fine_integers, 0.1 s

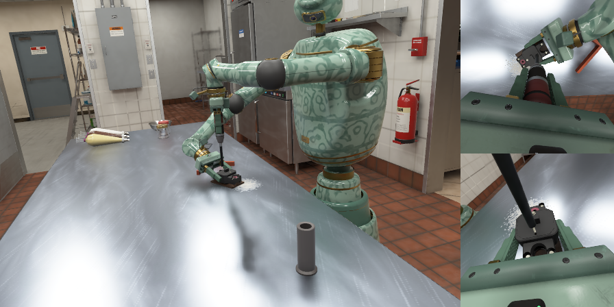R 486 -27 29, -43 80 -41, 88 47 -1, 65. L 493 -38 211, 1 0 -100, -29 -96 0, 34. Base. Camera 804 1164 480, -27 -92 -28, -95 30 -8
48606,-2672,2880,-10712,-17667,-6805,6522,49262,-3803,21108,31060,-4642,220,3353,0,0,0

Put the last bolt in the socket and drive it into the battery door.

48633,-2684,2733,-10714,-17669,-6815,5521,49235,-3925,20654,31053,-4645,217,2357,1,0,0
